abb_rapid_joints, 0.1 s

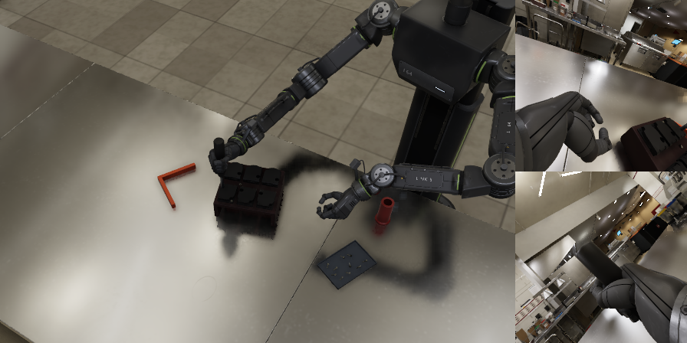R joints 48 21 -29 50 -7 10 128, 781 -215 233, 64 77 6, 75 -64 14, 0, tips 31 55 85, 17 30 60, 4 28 60, -7 25 56, -18 24 55. L joints 72 34 -93 94 23 -39 144, 624 14 140, 27 -80 -53, -87 -44 21, 2, tips 14 -29 90, 15 -50 92, 5 -36 62, -8 -34 55, -18 -33 50. Torso joints 698. Base. Camera 1361 515 1326, -45 -46 -76, -71 71 0
T_ROB_R: MoveAbsJ [47.9,20.7,-28.8,49.9,-7.4,10.1,127.5], vmax, fine, tool0;
T_ROB_R: g_MoveTo 0.0;
T_ROB_R: Set_thumb [30.7,54.8,85.5];
T_ROB_R: Set_index [16.8,29.7,59.8];
T_ROB_R: Set_middle [4.2,28.4,59.5];
T_ROB_R: Set_ring [-7.3,24.8,56.4];
T_ROB_R: Set_little [-17.8,23.9,55.0];
T_ROB_L: MoveAbsJ [71.9,33.6,-92.9,94.0,22.9,-39.2,144.4], vmax, fine, tool0;
T_ROB_L: g_MoveTo 2.0;
T_ROB_L: Set_thumb [14.4,-28.6,90.3];
T_ROB_L: Set_index [15.1,-50.2,91.6];
T_ROB_L: Set_middle [5.4,-36.3,62.3];
T_ROB_L: Set_ring [-8.2,-33.9,55.2];
T_ROB_L: Set_little [-18.0,-32.6,49.8];
Set_torso [697.6];
Set_base [0.0,0.0,0.0];

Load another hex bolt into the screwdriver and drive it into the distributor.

T_ROB_R: MoveAbsJ [47.7,20.0,-27.8,48.9,-7.4,11.0,127.0], vmax, fine, tool0;
T_ROB_R: Set_thumb [28.5,59.0,83.1];
T_ROB_R: Set_index [18.4,36.7,46.7];
T_ROB_R: Set_middle [4.2,37.4,48.5];
T_ROB_R: Set_ring [-8.5,36.6,43.2];
T_ROB_R: Set_little [-18.3,34.0,38.0];
T_ROB_L: MoveAbsJ [71.9,33.5,-93.0,93.9,23.0,-39.1,144.3], vmax, fine, tool0;
T_ROB_L: Set_thumb [14.5,-28.7,90.3];
T_ROB_L: Set_index [14.9,-50.0,91.4];
T_ROB_L: Set_middle [5.3,-36.4,62.5];
T_ROB_L: Set_ring [-8.3,-33.9,55.3];
T_ROB_L: Set_little [-17.7,-32.6,49.7];
Set_base [0.1,0.0,0.0];
